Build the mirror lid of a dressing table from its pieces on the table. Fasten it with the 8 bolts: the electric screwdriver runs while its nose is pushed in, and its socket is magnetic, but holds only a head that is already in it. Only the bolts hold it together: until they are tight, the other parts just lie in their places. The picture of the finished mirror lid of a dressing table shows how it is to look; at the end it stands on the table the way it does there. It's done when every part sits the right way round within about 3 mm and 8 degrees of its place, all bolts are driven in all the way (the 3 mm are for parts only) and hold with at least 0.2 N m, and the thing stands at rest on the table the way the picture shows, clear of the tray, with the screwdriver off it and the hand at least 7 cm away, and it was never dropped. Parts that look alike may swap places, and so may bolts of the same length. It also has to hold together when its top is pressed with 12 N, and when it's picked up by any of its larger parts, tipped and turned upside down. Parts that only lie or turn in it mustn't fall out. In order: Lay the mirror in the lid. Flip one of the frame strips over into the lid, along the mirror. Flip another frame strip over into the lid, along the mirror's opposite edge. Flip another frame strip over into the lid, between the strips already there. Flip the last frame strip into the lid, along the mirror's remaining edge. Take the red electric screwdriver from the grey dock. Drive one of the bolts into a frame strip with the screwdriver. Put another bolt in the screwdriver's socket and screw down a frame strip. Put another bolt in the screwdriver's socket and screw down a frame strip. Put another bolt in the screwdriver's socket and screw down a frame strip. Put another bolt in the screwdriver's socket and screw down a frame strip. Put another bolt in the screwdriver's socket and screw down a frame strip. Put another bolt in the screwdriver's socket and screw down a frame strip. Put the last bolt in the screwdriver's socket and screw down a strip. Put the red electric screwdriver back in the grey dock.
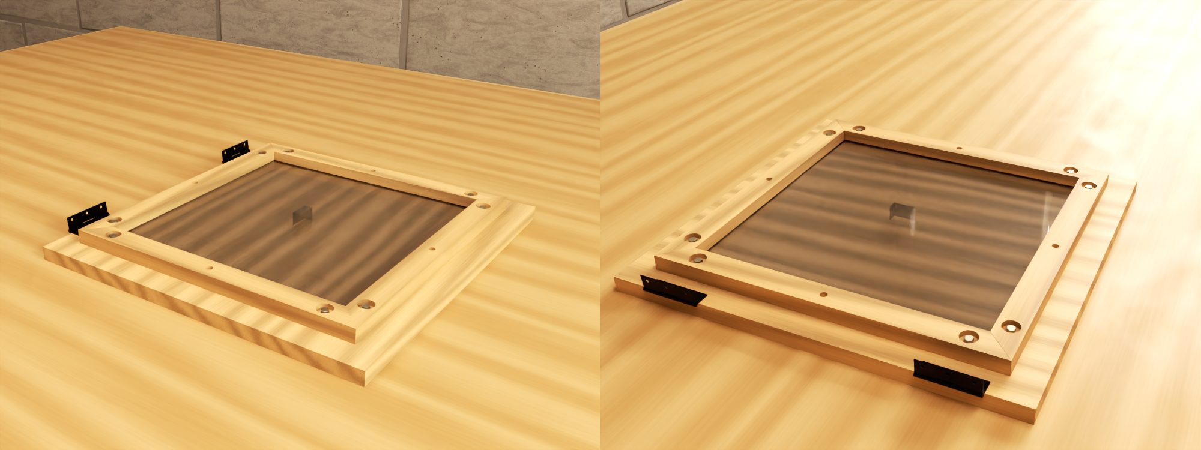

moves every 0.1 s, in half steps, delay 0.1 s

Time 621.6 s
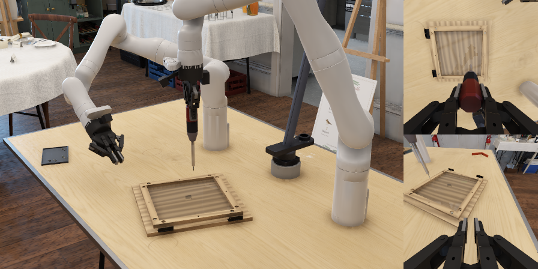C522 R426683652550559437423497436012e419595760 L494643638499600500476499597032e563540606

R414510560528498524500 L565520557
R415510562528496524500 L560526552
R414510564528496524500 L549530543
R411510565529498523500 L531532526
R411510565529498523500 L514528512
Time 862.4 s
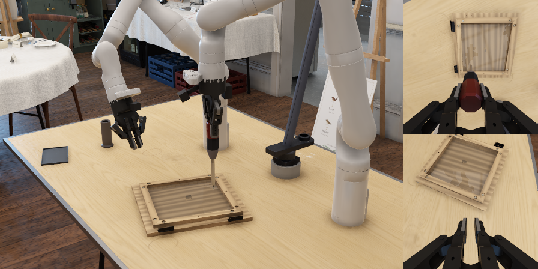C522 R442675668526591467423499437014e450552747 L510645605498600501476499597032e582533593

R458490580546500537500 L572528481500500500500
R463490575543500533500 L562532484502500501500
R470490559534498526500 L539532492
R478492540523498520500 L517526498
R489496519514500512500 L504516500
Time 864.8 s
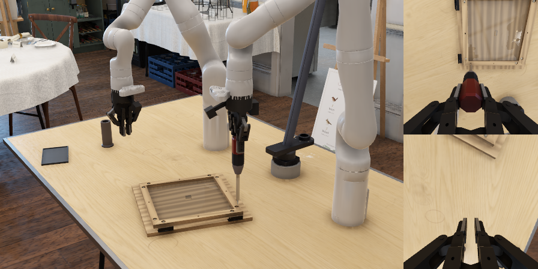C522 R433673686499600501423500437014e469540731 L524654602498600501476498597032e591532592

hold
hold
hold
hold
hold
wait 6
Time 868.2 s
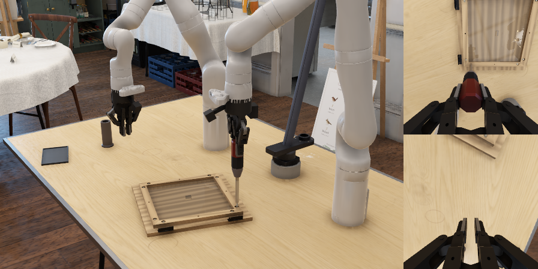C522 R433673686499600501423500437014e469540731 L523657602498600501476498597032e589532592

hold
L500500500
L503500499
L502500501
hold
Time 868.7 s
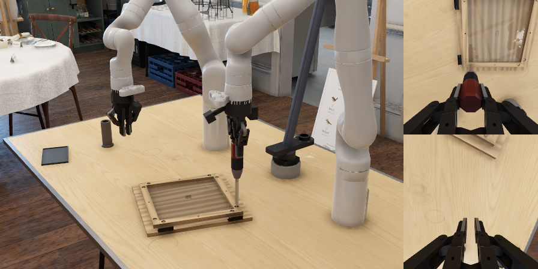C522 R433673686499600501423500437014e469540731 L523658602498600501476498597032e589532592

L497500501
L498500499
hold
L501498498
hold
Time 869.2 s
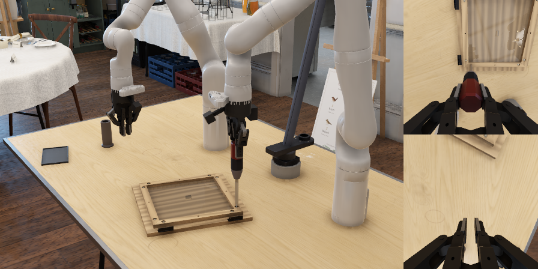C522 R433673686499600501423500437014e469540731 L523658602498600501476498597032e588532592

L502498501
L500502500
L500504500
L500504500499500497500
hold
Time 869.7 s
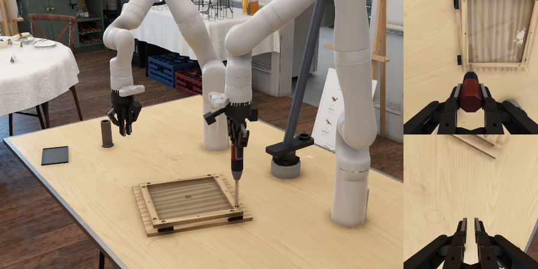C522 R433673686499600501423500437014e469540731 L523659602498600502476498597032e588532592

hold
hold
hold
hold
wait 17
L500504500
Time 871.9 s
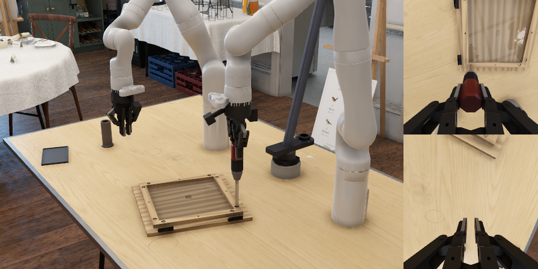C522 R433673686499600501423500437014e469540731 L523659602498600501476498597032e588532592

L501508498
L501510498
L503510499
L502512501
hold
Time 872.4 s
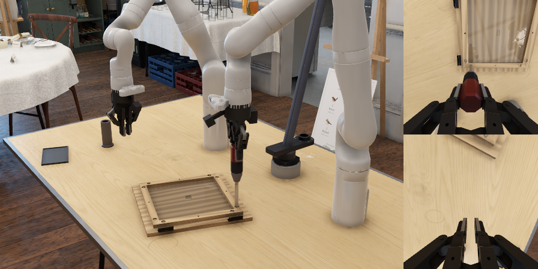C522 R433673686499600501423500437014e469540731 L523660602498600502476498597032e587532592

L501508498
hold
L503510499
hold
hold
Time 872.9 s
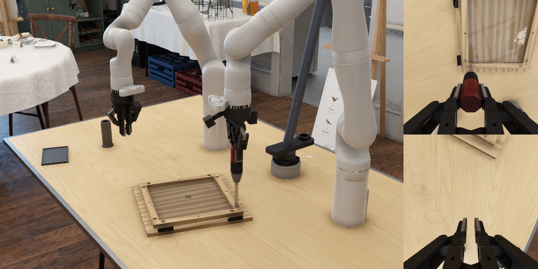C522 R433673686499600501423500437014e469540731 L523661602498600502476498597032e586532592

hold
L503510499
hold
hold
hold
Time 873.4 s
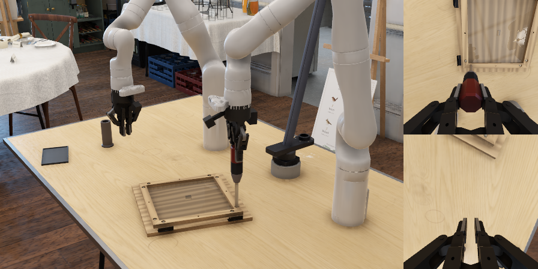C522 R433673686499600501423500437014e469540731 L523661602498600501476498597032e586533592

hold
L503510499
hold
hold
hold
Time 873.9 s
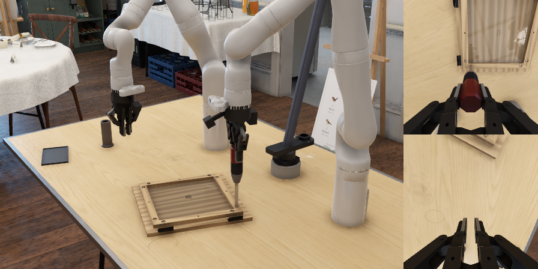C522 R433673686499600501423500437014e469540731 L523661602498600501476498597032e586533592

L503510499
hold
hold
L503510499
hold
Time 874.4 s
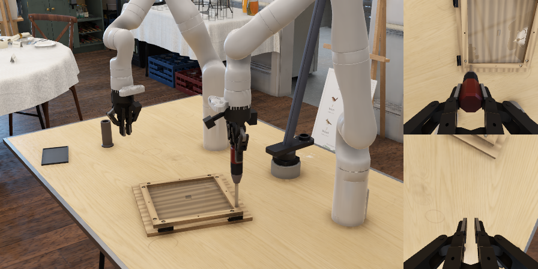C522 R433673686499600501423500437014e469540731 L523661602498600501476498597032e586533592

L503510499
L504510500
hold
L503510499
L503510499
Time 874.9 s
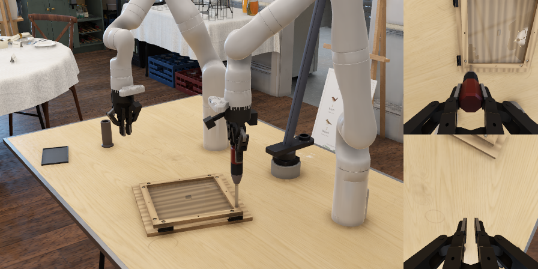C522 R433673686499600501423500437014e469540731 L523662602498600501476498597032e586533592

hold
L504510500
hold
L503510502
L502510501
